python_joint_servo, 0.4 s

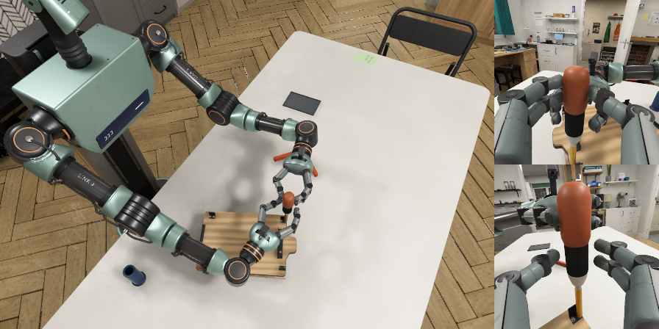R joints 49 -4 33 91 -80 -7, 675 33 208, 13 99 3, 99 -13 -2, 42, tips 0 -30 145, 12 29 146, -12 29 147. L joints 41 4 58 91 -80 9, 674 47 256, 21 -98 -1, -98 -21 1, 26, tips 0 21 144, 12 -23 146, -12 -23 146. Torso joints 671. Base. Camera 831 -374 1088, -32 46 -83, 86 51 -5
right.servo_j([0.859, -0.064, 0.580, 1.588, -1.388, -0.121])
right.gripper.move(0.042)
right.move_thumb(0.000, -0.030, 0.145)
right.move_index(0.012, 0.029, 0.146)
right.move_middle(-0.012, 0.029, 0.147)
left.servo_j([0.722, 0.073, 1.009, 1.593, -1.400, 0.166])
left.gripper.move(0.026)
left.move_thumb(0.000, 0.021, 0.144)
left.move_index(0.012, -0.023, 0.146)
left.move_middle(-0.012, -0.023, 0.146)
torso.move(0.671)
base.move(0.000, 0.000, 0.000)

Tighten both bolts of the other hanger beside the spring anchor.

right.servo_j([0.850, -0.065, 0.607, 1.584, -1.388, -0.104])
right.gripper.move(0.044)
right.move_index(0.012, 0.030, 0.146)
right.move_middle(-0.012, 0.030, 0.147)
left.servo_j([0.731, 0.074, 1.008, 1.594, -1.405, 0.172])
left.gripper.move(0.011)
left.move_thumb(0.000, -0.010, 0.128)
left.move_index(0.012, 0.004, 0.136)
left.move_middle(-0.012, 0.004, 0.135)
